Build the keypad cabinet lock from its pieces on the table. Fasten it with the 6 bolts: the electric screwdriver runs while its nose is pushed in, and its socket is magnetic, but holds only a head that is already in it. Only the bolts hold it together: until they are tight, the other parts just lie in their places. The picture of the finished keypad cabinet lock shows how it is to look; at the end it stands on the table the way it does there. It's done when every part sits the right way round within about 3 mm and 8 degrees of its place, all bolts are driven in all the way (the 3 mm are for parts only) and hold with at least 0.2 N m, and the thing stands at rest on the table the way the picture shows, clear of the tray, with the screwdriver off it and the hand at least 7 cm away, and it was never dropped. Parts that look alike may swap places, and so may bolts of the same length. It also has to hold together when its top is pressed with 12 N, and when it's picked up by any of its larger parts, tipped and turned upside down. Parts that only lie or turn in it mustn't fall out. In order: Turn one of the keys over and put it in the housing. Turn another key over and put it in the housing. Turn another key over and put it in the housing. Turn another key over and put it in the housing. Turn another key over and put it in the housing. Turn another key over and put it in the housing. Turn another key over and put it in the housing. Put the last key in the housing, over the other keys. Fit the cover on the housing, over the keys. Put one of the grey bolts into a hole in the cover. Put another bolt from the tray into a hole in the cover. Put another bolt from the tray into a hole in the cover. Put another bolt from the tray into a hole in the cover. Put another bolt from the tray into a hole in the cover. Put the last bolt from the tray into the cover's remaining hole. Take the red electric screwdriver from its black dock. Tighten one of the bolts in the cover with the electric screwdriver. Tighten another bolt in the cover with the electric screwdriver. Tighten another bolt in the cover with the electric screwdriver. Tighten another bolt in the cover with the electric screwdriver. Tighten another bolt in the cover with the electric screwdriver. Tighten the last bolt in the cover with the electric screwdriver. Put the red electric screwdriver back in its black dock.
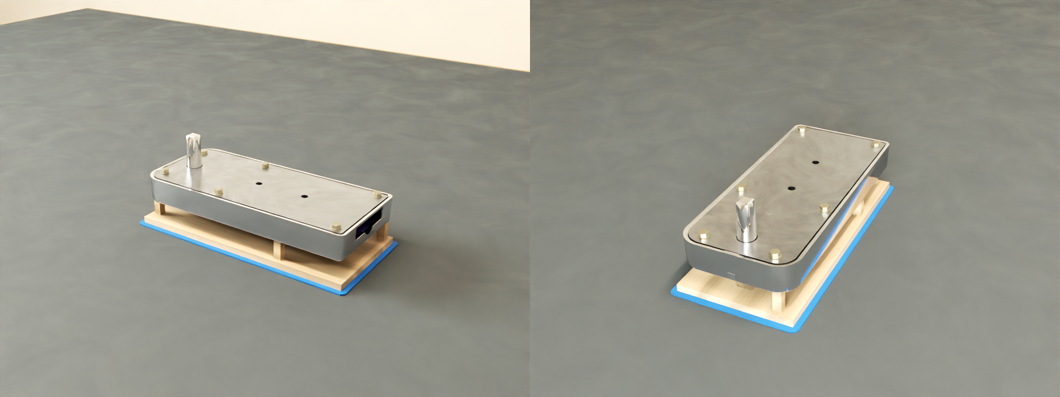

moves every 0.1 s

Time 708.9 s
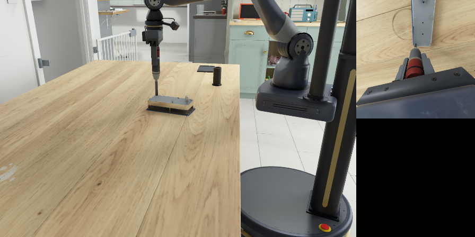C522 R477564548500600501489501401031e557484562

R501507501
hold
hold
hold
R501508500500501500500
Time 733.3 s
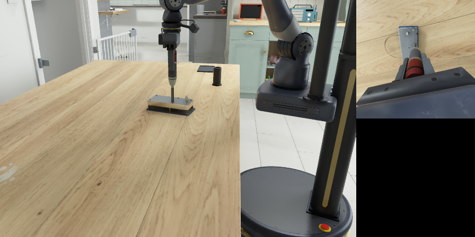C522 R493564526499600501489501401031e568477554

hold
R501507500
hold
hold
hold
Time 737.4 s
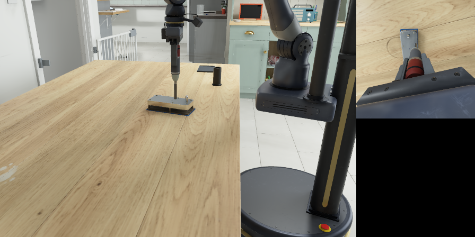C522 R497558524500600500489500401031e572475554

R524486495
R523494495
R518501496
R512504497
R506503499
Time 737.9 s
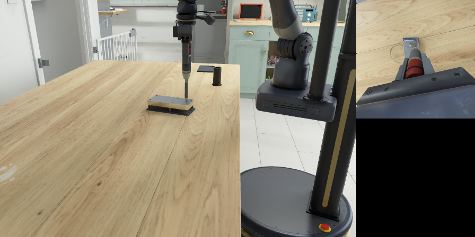C522 R506557522500600500489500401031e579470555

hold
hold
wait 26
R501500500
R502503500
R502504500
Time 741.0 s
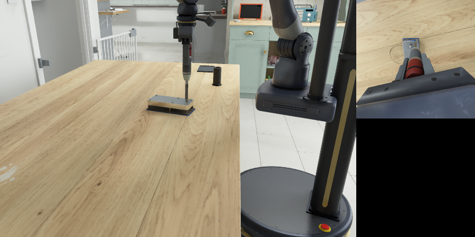C522 R507559522500600500489500401031e579470555

R502503500
R502502501
R502501501
R501500501
R501500501
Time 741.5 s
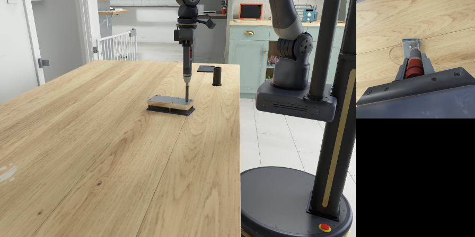C522 R507560522500600500489500401031e579470555

hold
R501499500
R502499500
hold
R501499501
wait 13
R501500500
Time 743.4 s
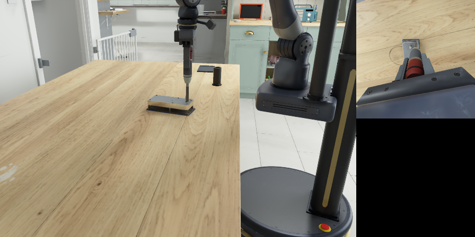C522 R507561522500600500489500401031e579471555

R501504500
R501508501
R501509501
R501510501
R501509501
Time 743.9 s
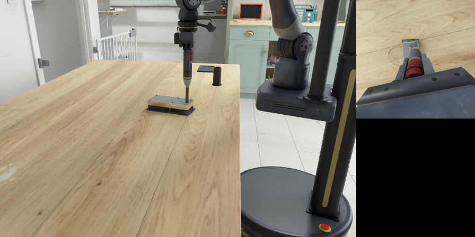C522 R507563522499600500489500401031e578471554

hold
R501508500
R501506501
hold
hold
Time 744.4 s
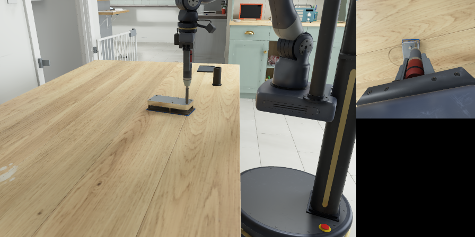C522 R507563522499600501489501401031e578471554

R501506501
hold
R501507501
hold
hold
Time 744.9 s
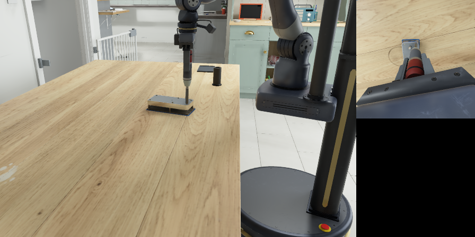C522 R507564522499600501489501401031e578471554

hold
hold
hold
hold
hold
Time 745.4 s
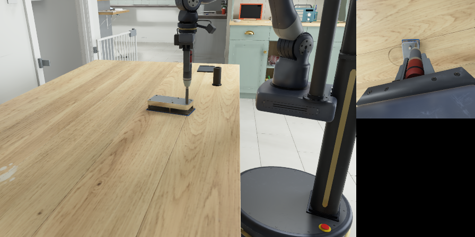C522 R507564522499600501489500401031e578471554

hold
R502507501
hold
hold
hold
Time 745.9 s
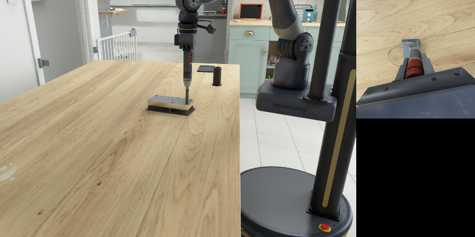C522 R507564522499600500489500401031e578471554

hold
R501507500
hold
hold
hold
